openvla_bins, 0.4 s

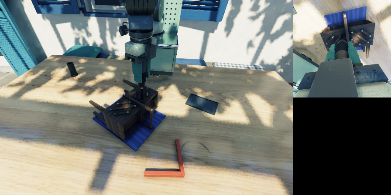R -16 -75 483, 0 75 66, -60 52 -60, 32. Camera 502, 1 -75 -66

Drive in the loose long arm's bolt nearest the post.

128 129 128 128 128 128 61
